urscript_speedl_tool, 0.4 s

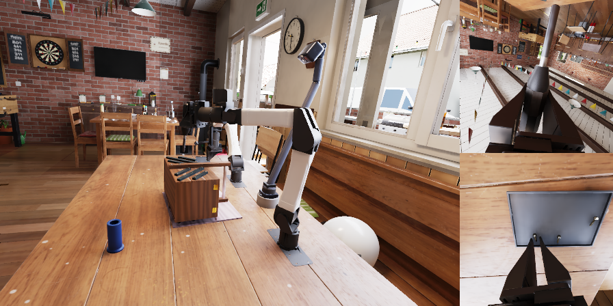R -122 466 1638, -1 100 1, -40 -1 92, 13. L -172 137 971, -85 6 52, -52 3 -85, 34. Camera 483, 2 24 97, 100 -7 0

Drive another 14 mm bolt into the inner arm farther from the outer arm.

speedl(in_tool([0.000, -0.001, 0.004, 0.01, 0.00, 0.00]), a=5) # right
rq_move(211) # right
speedl(in_tool([0.000, 0.000, 0.000, 0.00, 0.00, 0.00]), a=5) # left
rq_move(178) # left
